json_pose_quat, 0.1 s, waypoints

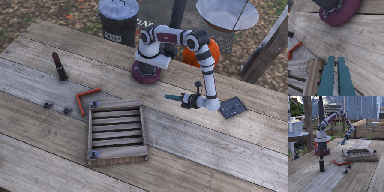R 175 175 87, -25 -78 -57, -34 62 -70, 6. Camera 806 200 986, -54 -13 -83, -33 94 7
{"arm": {"position": [0.175, 0.175, 0.087], "rotation": [0.189, 0.103, -0.881, 0.421], "gripper": 0.006}}

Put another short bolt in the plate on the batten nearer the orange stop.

{"arm": {"position": [0.232, 0.064, 0.104], "rotation": [0.251, 0.328, -0.767, 0.491], "gripper": 0.000}}
